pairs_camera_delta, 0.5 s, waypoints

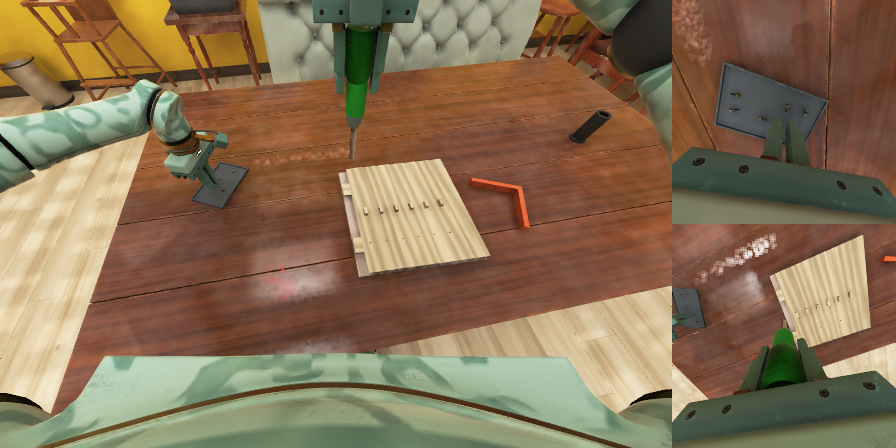R 31 -204 322, 0 51 86, 100 0 0, 37. L -334 -111 599, -1 50 87, -17 85 -49, 7. Base. Head 0 60. Camera 500, 0 -50 -87

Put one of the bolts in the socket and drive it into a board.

R: position x=+0 y=+0 z=-1 grip=-17 | L: position x=+3 y=+4 z=+5 rotation rx=+0.0 ry=+1.0 rz=+1.2 grip=+1 | base forward=+0 left=+0 turn_left=+0.0
